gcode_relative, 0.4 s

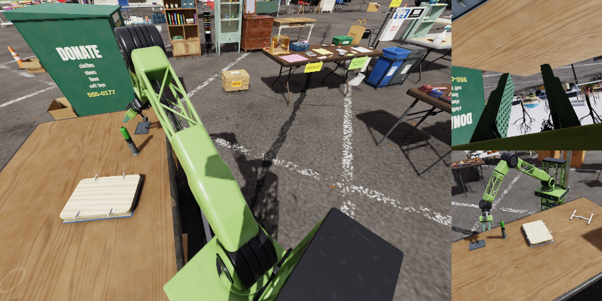R 1097 -36 161, 58 49 -66, -66 75 -3, 36. Base. Camera -1 138 790, 51 -49 -71, -70 -72 0

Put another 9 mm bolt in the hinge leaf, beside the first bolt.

G91 G1 X47.4 Y-31.0 Z-62.8 A6.8 B-6.5 C-1.9 S36.0
